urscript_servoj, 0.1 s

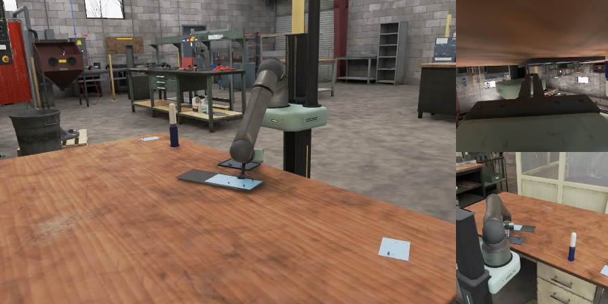R joints -46 81 -19 59 11 109 -13, 398 255 796, -71 -60 -37, 65 -76 0, 5. Torso joints 547. Base. Camera 1322 1353 1209, -57 -78 -26, -80 60 -3
servoj([-0.8097, 1.4222, -0.3285, 1.0300, 0.1858, 1.9101, -0.2262])
rq_move(244)
set_torso([0.547])
set_base([0.000, 0.000, 0.0000])

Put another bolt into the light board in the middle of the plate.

servoj([-0.8334, 1.3665, -0.3334, 1.0610, 0.1248, 1.8762, -0.2842])
rq_move(245)
set_torso([0.548])
